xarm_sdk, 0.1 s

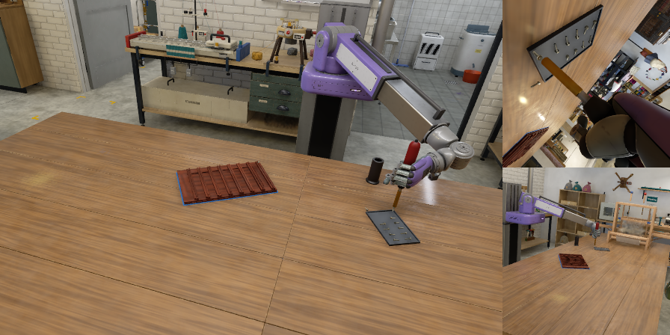R 659 216 131, -15 -98 -12, 97 -12 -22, 0, tips 36 64 103, 19 32 74, 5 29 74, -8 26 68, -20 28 67. Base. Camera 1623 38 663, -83 -20 -52, -27 96 5
arm.set_servo_cartesian([658.6, 215.9, 131.1, -117.9, 75.6, 144.4])
arm.set_gripper_position(0)
arm.move_thumb(35.6, 63.9, 102.7)
arm.move_index(19.1, 31.5, 73.6)
arm.move_middle(5.1, 28.9, 74.0)
arm.move_ring(-8.4, 26.0, 68.3)
arm.move_little(-19.6, 27.8, 66.5)
base.move(0.0, 0.0, 0.0)

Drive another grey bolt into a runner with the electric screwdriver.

arm.set_servo_cartesian([664.8, 217.4, 130.9, -119.8, 75.7, 151.1])
arm.move_thumb(34.3, 65.4, 102.0)
arm.move_index(19.2, 29.7, 65.1)
arm.move_middle(5.1, 28.9, 73.9)
arm.move_ring(-8.7, 25.9, 66.6)
arm.move_little(-17.9, 28.8, 52.6)
base.move(-0.1, 0.2, 0.0)
